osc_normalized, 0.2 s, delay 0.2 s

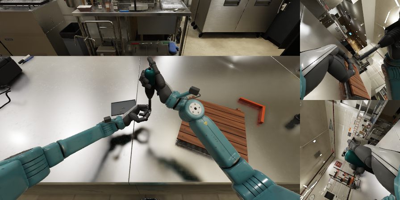R 484 50 335, -16 90 40, 98 18 -2, 0, tips 66 96 78, 20 29 80, 5 25 66. L 488 -8 119, -29 -94 18, -96 29 0, 0, tips 19 -40 105, 19 -53 107, 7 -45 63. Base. Head 0 48. Camera 151 0 591, 67 0 -74, 0 -100 0

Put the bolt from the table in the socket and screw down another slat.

[0.002, -0.002, -0.011, -0.003, 0.004, 0.004, 1.00, 0.000, 0.000, 0.000, 0.000, 0.000, 0.000, 0.000, 0.000, 0.000, 0.000, 0.000, 0.000, 0.000, 0.000, 0.000, 1.00, 0.000, 0.000, 0.000, 0.000, 0.000, 0.000, 0.000, 0.000, 0.000, 0.000, 0.000, 0.000, 0.000, 0.000]
